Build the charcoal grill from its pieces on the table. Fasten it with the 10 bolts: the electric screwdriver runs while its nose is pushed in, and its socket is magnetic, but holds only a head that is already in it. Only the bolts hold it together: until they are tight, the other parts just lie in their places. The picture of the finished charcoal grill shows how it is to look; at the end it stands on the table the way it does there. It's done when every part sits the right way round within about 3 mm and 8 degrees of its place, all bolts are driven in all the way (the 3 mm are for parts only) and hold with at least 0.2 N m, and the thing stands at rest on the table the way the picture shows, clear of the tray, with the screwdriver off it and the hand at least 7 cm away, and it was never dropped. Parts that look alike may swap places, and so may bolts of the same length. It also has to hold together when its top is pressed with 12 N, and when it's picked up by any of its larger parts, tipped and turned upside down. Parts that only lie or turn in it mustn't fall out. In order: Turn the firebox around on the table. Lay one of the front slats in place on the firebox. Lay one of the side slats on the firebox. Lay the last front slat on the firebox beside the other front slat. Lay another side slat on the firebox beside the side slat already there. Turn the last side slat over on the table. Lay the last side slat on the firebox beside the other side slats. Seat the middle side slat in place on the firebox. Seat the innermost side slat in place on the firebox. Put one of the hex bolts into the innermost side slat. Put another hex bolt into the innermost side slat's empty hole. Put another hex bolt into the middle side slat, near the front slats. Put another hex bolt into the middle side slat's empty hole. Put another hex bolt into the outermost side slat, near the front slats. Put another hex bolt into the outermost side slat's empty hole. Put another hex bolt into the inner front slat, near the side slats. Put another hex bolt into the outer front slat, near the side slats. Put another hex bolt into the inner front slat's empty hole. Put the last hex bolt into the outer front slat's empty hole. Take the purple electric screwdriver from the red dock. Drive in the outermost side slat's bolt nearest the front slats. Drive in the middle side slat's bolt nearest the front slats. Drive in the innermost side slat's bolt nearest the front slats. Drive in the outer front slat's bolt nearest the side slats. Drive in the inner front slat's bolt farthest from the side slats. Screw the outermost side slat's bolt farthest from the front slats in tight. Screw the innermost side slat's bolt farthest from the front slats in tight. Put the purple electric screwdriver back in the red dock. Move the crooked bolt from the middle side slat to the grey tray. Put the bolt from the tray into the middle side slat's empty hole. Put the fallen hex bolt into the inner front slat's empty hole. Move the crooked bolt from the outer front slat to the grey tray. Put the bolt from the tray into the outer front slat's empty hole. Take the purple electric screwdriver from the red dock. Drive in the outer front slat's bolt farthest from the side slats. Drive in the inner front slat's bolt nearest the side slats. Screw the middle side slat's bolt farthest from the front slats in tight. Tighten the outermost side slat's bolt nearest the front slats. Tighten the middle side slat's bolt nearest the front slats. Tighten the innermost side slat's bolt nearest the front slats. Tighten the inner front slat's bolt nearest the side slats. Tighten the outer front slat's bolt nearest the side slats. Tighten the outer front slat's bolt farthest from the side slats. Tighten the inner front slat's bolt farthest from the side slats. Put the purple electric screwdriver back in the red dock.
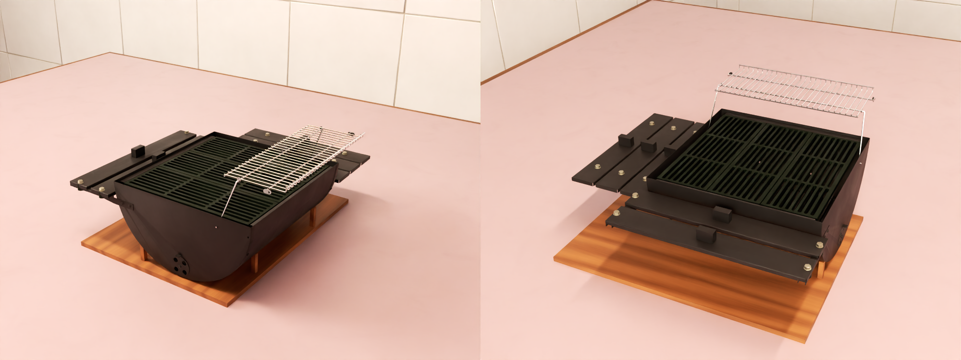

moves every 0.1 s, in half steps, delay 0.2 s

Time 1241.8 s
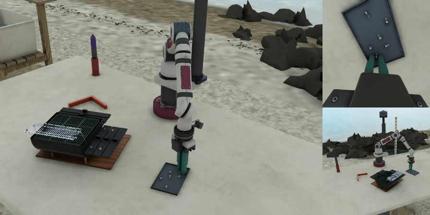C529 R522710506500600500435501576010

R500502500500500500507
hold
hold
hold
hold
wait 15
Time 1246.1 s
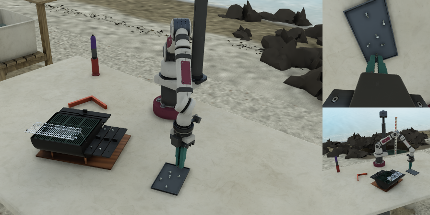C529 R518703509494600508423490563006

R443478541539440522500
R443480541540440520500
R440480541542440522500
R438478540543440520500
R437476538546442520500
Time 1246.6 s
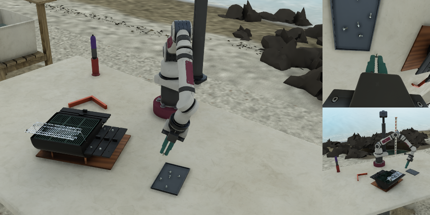C529 R505698519470591527407466514006

R438476537549444520500
R438476537550446518500
R438474537550448518500
R438474537551448519500
R438474537554450519500
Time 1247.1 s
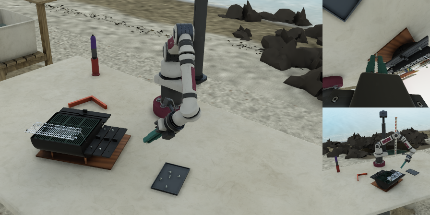C529 R486691530437568538425460447006

R438472537556452520500
R438472534556454520500
R438482534556456520500
R442494532551462519500
R459510521534474513500
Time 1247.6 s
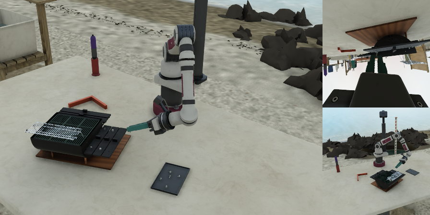C529 R470684539412537531462488408006

R480522509516488506500
R492518504
hold
hold
hold
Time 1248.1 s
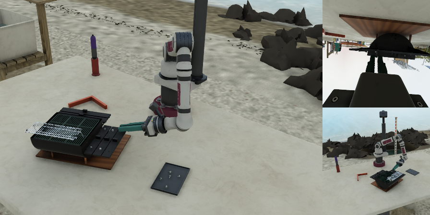C529 R464687542407527525474501403006

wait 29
R500502500500500503500
R499502502502500504500
R500502503502500507500
R502502501502500507500
hold
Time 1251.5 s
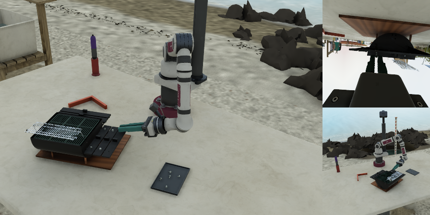C529 R464687542406524526474501403006

R500502500
R500504500
R500504500
R500504500
R500504500
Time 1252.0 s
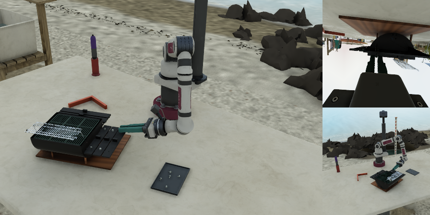C529 R464688542406522526474501403006

hold
R500502500
hold
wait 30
R500500500498500499500
R500500500497500495500
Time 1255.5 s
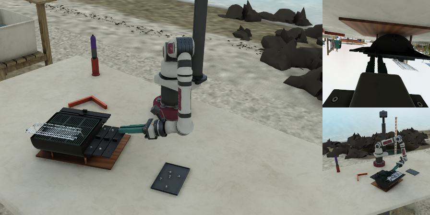C529 R464689542406522526474501403006

R500500500497500495500
hold
R500502500
R500506500
hold
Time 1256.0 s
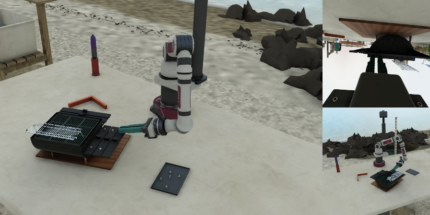C529 R464689542407525525474500403006

hold
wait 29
R500502500498500499514
hold
R500500500500500500512
R500498500
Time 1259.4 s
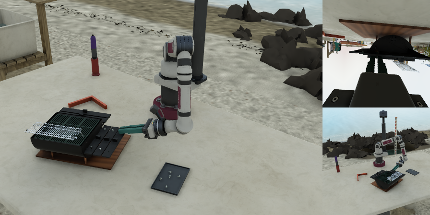C529 R464689542407526525474500403009

R500496500
R500494500
hold
R500498500
hold
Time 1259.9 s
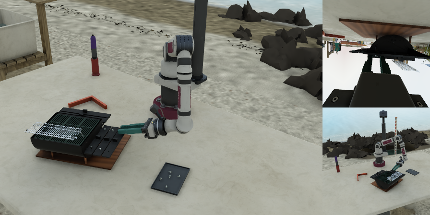C529 R464689542407525525474500403018

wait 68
R501496498
R505486497497504497500
R513480490491510492500
R530488473479524485500
R547500456465536479500
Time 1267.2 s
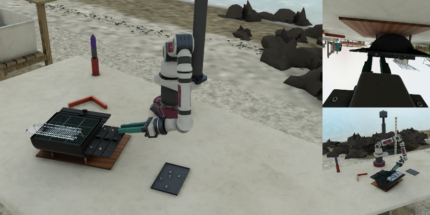C529 R465687542408527527472499404018

R558512446458544473500
R560518443455546470497
R563522440453546469500
R563522440452546470500
R564522439450548469497
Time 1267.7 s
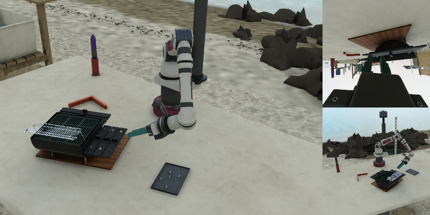C529 R478688530429557542438479424016

R564520436452548468500
R562520435452546468500
R562518435450546469500
R563516433452548468500
R561518433453546466500
